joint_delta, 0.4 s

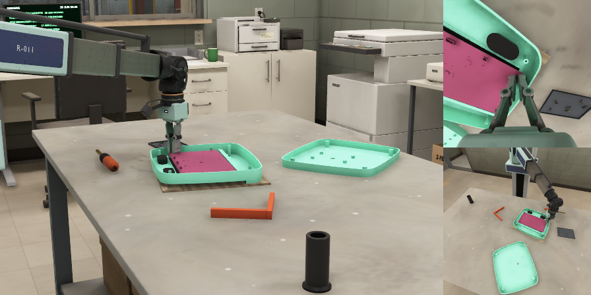R joints -37 80 159 159 -1 -80 15, 661 453 44, 0 0 -100, -37 93 0, 5. Torso joints 675. Base. Camera 55 -1239 473, 40 89 -23, 91 -41 -1

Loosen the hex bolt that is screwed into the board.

R501499500500500502399495 B500500500
